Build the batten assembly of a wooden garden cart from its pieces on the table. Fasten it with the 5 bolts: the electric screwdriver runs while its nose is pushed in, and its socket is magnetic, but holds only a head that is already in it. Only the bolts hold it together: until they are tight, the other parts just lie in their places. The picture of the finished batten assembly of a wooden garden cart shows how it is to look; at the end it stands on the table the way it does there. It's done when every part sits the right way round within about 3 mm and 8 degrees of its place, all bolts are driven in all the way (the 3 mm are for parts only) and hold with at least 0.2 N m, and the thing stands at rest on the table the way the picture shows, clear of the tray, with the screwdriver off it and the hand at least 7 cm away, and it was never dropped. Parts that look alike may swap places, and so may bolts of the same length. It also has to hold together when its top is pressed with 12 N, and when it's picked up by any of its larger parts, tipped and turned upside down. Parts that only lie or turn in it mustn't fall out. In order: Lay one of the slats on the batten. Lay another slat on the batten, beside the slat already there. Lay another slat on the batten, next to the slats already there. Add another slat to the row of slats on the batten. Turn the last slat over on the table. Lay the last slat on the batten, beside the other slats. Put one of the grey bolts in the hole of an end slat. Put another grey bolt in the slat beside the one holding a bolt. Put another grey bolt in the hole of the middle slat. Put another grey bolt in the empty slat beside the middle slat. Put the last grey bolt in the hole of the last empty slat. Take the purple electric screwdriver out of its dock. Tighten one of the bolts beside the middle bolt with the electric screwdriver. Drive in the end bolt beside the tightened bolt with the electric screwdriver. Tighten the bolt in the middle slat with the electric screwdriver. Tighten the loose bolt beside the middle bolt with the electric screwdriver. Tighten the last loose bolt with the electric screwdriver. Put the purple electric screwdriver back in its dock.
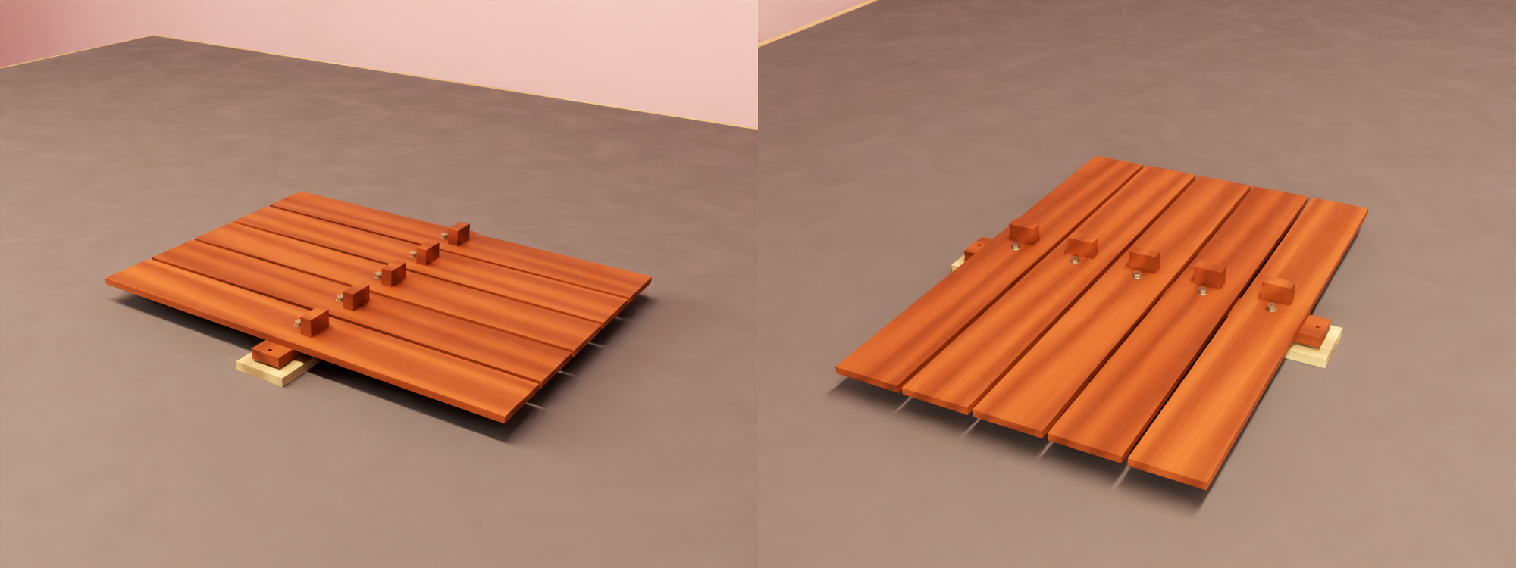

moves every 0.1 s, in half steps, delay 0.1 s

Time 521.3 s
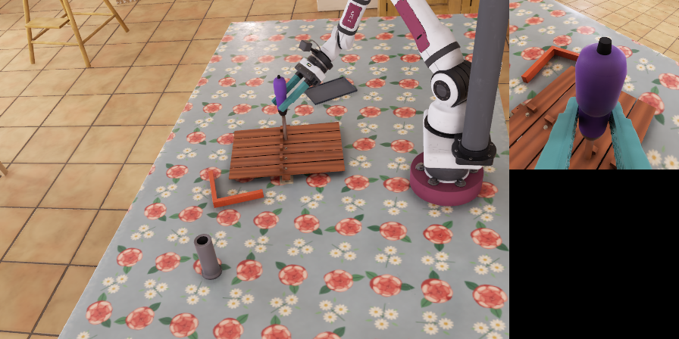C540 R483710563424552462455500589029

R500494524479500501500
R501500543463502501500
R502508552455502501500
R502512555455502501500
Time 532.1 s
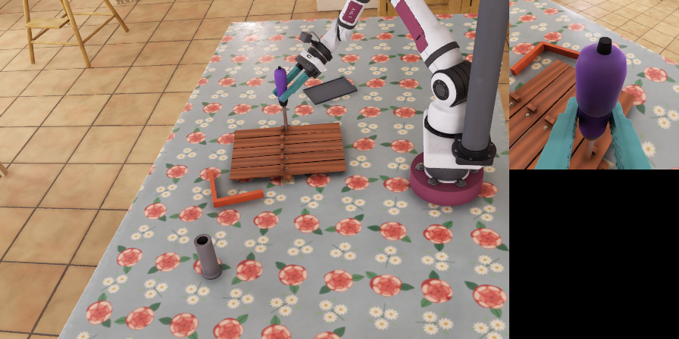C540 R484710574424552461455500589029

R499516499
hold
hold
hold
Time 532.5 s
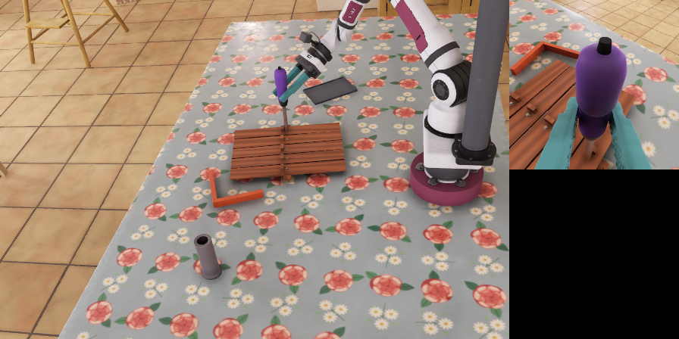C540 R484710574424552461455500589029

hold
hold
hold
hold
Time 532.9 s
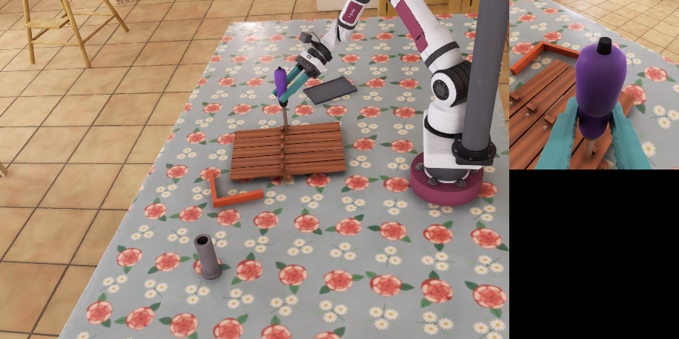C540 R484710574424552461454500589029

hold
hold
hold
hold
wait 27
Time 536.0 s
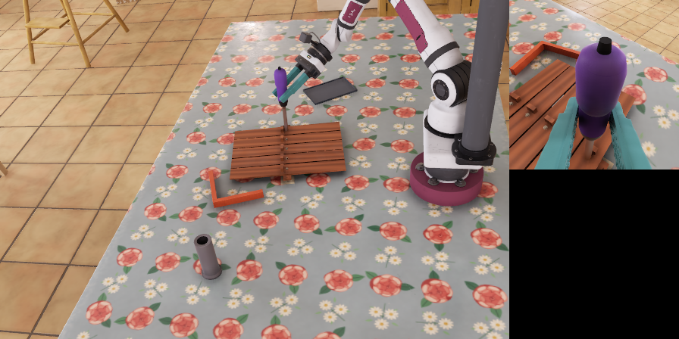C540 R484710574424552461455500589029

hold
hold
hold
hold
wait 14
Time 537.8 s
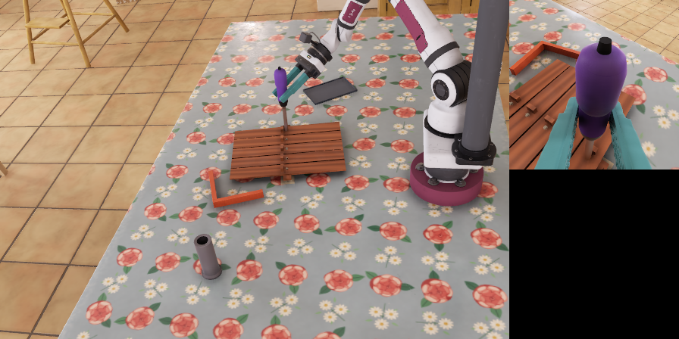C540 R484710574424552461455500589029

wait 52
R500512497
R500506494504500499500
R500498489509500498500
R498498477521500497500
R499504463533502497500
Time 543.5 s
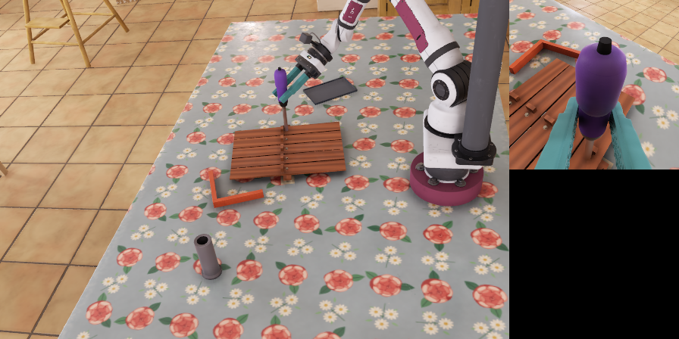C540 R484710573424554464455496589029

R498510456540500499500
R499514455538498497500
R500514459531496496500
R501514466524496497500
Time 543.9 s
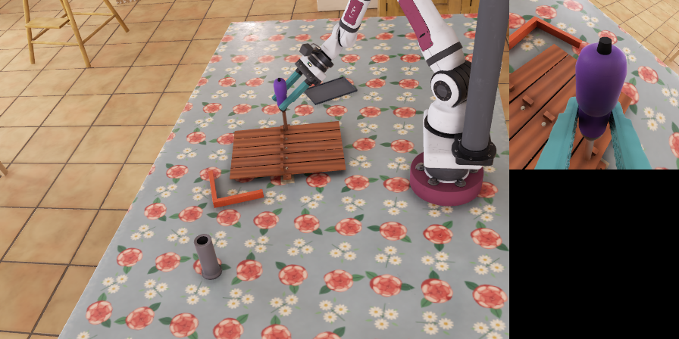C540 R483711565424562483457470585029

R501512475517496498500
R501508480511496498500
R502492485503498497500
R500476492496500498500
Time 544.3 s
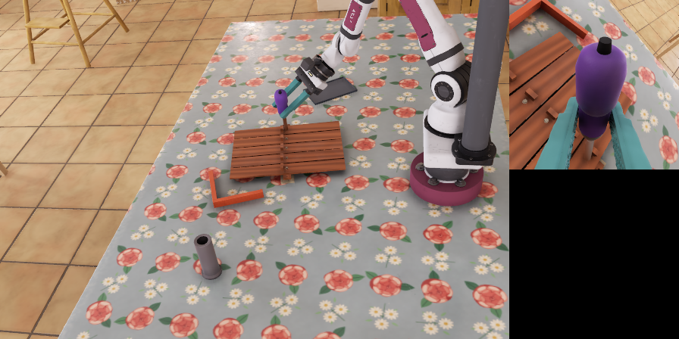C540 R484713560425565491455459579029

R498464504490500501500
R498460515483500502500
R499450528472502502500
R498442537462502503500
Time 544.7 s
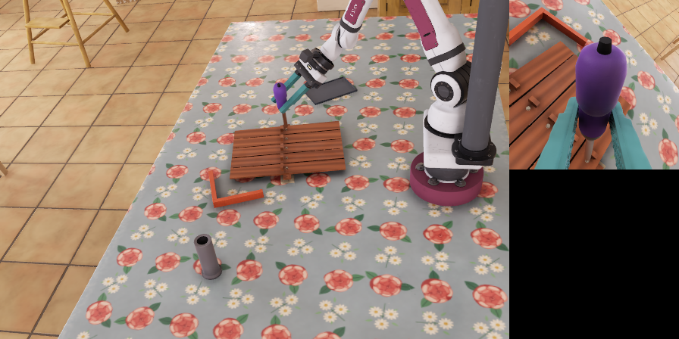C540 R484706561425564485455467583029

R496434534453498502500
R492432518450494502500
R481446477463488501500
R469464436480486502500
